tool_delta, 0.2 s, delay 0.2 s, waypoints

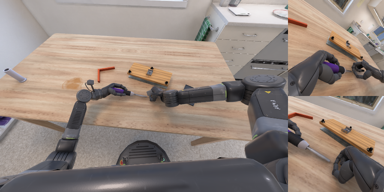R 45 564 345, -38 93 2, 2 -2 100, 0, tips 18 39 106, 19 52 108, 7 43 71, -10 41 63, -21 39 57. L -122 510 353, 93 34 -12, -6 -19 -98, 23, tips 15 -26 124, 23 -64 125, 6 -65 125, -11 -43 56, -22 -42 51. Base. Head -3 53. Camera 561, 0 84 54, 100 0 0

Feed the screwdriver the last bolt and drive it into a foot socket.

R507503502499500501500t500501499i500498499m500500499r500500500l501501499 L502501499500499499486t501475492i498514496m500509497r500500500l501501502 B500500500
